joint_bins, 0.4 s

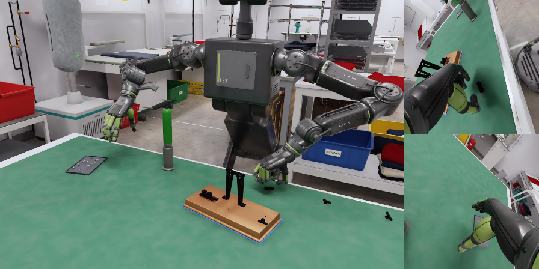R joints 20 74 -26 131 48 -70 50, 410 -309 137, 0 0 -100, 100 0 0, 96, tips 15 -12 123, 21 106 124, 4 106 125, -13 107 122, -28 104 102. L joints 12 75 -44 127 68 -39 -25, 325 234 23, 11 5 -99, -41 91 0, 24, tips 16 -20 106, 16 -74 108, 6 -44 74, -10 -40 66, -21 -39 59. Torso joints 392. Base. Camera 1268 457 562, -83 -43 -36, -46 89 1

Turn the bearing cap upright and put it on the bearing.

128 128 128 128 128 128 128 255 128 128 128 128 128 128 128 128 128 128 128 128 128 128 128 137 123 128 113 168 115 102 65 128 128 128 128 128 128 128 128 128 128 128 128 128 128 128 128 128 128 128
